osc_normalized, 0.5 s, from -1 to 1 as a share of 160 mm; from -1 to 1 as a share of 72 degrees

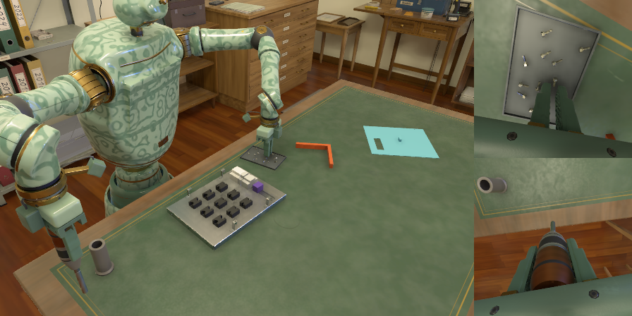R 464 -648 288, 0 0 -100, 99 -17 0, 38. L 516 157 23, 0 0 -100, 5 100 0, 9. Base. Camera 930 -903 775, -38 73 -57, 89 45 -1

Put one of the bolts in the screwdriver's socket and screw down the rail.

[0.000, 0.000, 0.000, 0.000, 0.000, 0.000, 0.50, 0.003, 0.006, -0.052, 0.000, 0.000, 0.000, 0.83, 0.000, 0.000, 0.000]
